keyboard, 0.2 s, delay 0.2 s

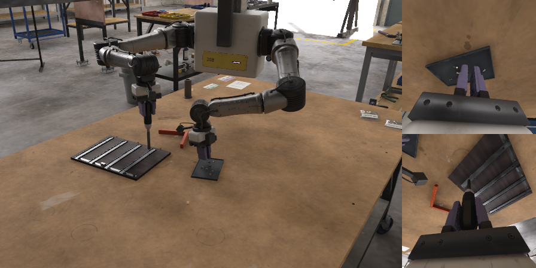R -189 513 1269, 0 100 -1, -87 0 -49, 27. L 25 664 1211, 10 99 -10, 69 0 73, 10. Base. Camera 705, 1 43 90, 100 -2 0

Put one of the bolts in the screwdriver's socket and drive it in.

R> a2 f7 w3 x27
